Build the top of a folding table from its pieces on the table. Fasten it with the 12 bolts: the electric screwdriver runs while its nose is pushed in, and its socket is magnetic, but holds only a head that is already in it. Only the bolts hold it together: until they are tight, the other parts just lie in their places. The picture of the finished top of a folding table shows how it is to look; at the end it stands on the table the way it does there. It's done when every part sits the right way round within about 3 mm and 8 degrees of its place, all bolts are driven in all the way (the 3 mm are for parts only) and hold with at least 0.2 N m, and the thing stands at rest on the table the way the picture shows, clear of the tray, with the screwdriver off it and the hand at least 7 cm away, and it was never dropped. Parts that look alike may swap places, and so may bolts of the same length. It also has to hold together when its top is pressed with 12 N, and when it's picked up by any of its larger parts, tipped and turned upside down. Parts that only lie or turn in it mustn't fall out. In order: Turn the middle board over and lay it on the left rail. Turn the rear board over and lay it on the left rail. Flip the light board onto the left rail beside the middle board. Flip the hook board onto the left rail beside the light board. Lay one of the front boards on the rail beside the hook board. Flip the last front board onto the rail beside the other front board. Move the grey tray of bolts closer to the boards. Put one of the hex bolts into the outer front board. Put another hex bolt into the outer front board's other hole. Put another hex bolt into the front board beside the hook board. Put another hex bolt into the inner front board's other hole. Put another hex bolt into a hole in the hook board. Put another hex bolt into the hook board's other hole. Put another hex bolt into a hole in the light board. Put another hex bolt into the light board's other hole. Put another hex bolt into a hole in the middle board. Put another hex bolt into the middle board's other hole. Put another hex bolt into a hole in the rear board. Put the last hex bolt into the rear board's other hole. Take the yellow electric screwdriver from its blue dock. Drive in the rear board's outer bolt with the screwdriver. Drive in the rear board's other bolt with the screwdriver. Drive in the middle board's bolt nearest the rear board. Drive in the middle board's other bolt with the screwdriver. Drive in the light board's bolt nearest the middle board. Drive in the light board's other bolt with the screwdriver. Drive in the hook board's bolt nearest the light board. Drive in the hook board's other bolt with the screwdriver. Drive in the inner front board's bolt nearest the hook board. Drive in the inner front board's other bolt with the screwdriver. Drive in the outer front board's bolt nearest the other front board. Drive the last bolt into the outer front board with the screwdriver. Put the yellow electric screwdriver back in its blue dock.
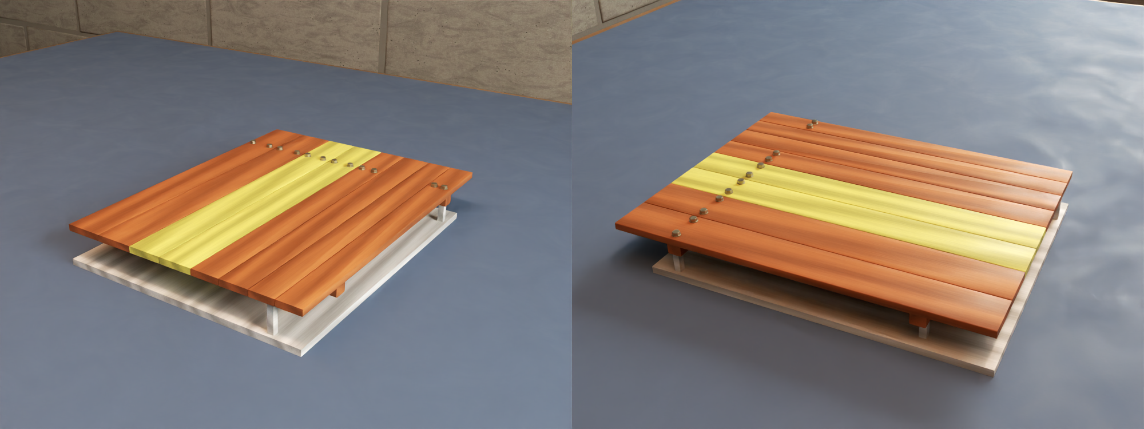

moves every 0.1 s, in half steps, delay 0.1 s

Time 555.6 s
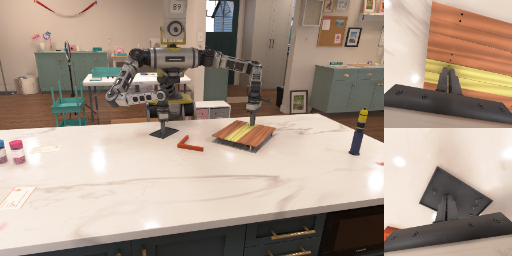C521 R463647607500600500479500598002e394603627 L588636619501600500445500417005e599567689

hold
hold
hold
hold
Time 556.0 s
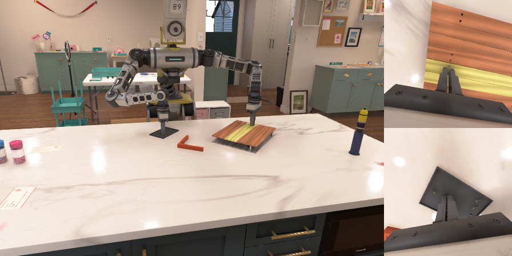C521 R463647607500600500479500598002e394603627 L588636619501600500445500417005e599567689

hold
hold
hold
hold
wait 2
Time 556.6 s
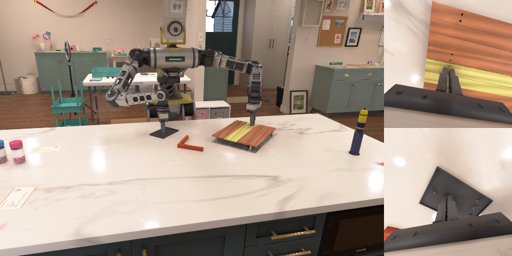C521 R463647607500600500479500598002e394603627 L588636619501600500445500417005e599567689

hold
hold
hold
hold
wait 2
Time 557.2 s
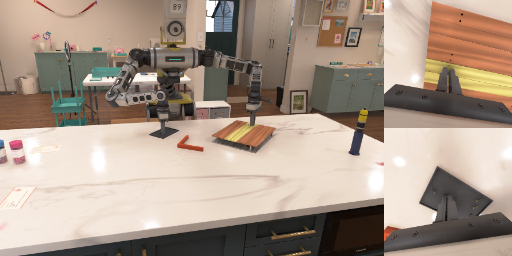C521 R463647607500600500479500598002e394603627 L588636619501600500445500417005e599567689

hold
hold
hold
hold
hold
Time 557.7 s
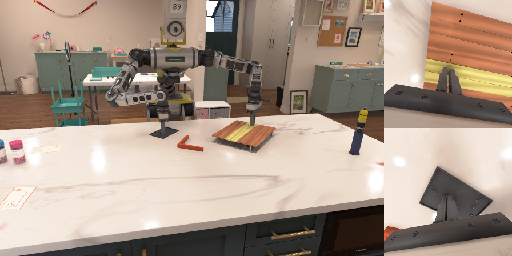C521 R463647607500600500479500598002e394603627 L588636619501600500445500417005e599567689

hold
hold
hold
hold
hold
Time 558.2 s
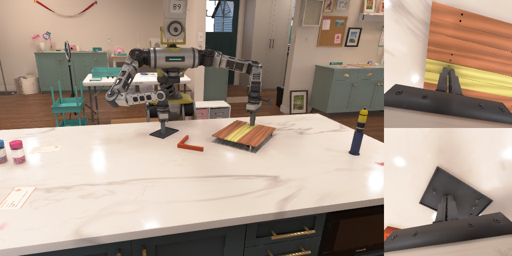C521 R463647607500600500479500598002e394603627 L588636619501600500445500417005e599567689

hold
hold
hold
hold
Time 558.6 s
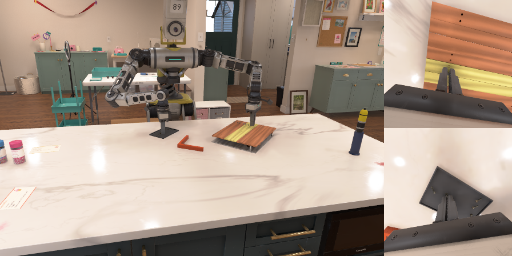C521 R463647607500600500479500598002e394603627 L588636619501600500445500417005e599567689

hold
hold
hold
hold
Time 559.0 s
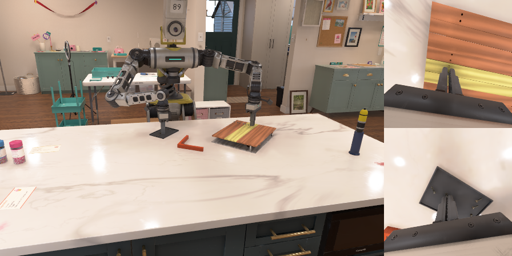C521 R463647607500600500479500598002e394603627 L588636619501600500445500417005e599567689

hold
hold
hold
hold
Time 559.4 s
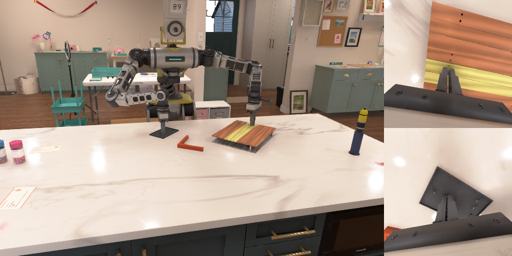C521 R463647607500600500479500598002e394603627 L588636619501600500445500417005e599567689

hold
hold
hold
hold
